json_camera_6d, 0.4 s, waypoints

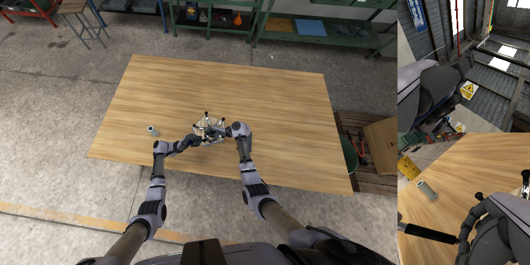R 47 47 811, -66 69 28, -47 -67 57, 0, tips 16 40 108, 21 51 109, 5 45 63, -12 43 56, -28 41 51. L 6 73 605, 78 37 -51, -22 92 32, 0, tips 66 -94 79, 21 -43 75, 5 -41 74, -11 -38 72, -28 -44 73. Base. Camera 890, 0 -36 -93
{"right": {"position": [0.047, 0.047, 0.811], "rotation": [-0.583, -0.251, -0.773, -0.467, -0.674, 0.572], "gripper": 0.000, "thumb": [0.016, 0.040, 0.108], "index": [0.021, 0.051, 0.109], "middle": [0.005, 0.045, 0.063], "ring": [-0.012, 0.043, 0.056], "little": [-0.028, 0.041, 0.051]}, "left": {"position": [0.006, 0.073, 0.605], "rotation": [-0.586, 0.133, -0.799, -0.225, 0.921, 0.318], "gripper": 0.000, "thumb": [0.066, -0.094, 0.079], "index": [0.021, -0.043, 0.075], "middle": [0.005, -0.041, 0.074], "ring": [-0.011, -0.038, 0.072], "little": [-0.028, -0.044, 0.073]}, "base": [0.000, 0.000, 0.000]}

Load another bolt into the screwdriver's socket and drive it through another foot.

{"right": {"position": [0.046, 0.046, 0.809], "rotation": [-0.583, -0.251, -0.773, -0.467, -0.674, 0.572], "gripper": 0.000, "thumb": [0.017, 0.045, 0.106], "index": [0.021, 0.044, 0.104], "middle": [0.005, 0.045, 0.063], "ring": [-0.012, 0.043, 0.057], "little": [-0.027, 0.040, 0.052]}, "left": {"position": [0.006, 0.073, 0.604], "rotation": [-0.585, 0.136, -0.800, -0.226, 0.919, 0.322], "gripper": 0.000, "thumb": [0.064, -0.095, 0.079], "index": [0.021, -0.043, 0.072], "middle": [0.005, -0.042, 0.070], "ring": [-0.011, -0.040, 0.068], "little": [-0.029, -0.045, 0.072]}, "base": [0.000, 0.000, 0.000]}
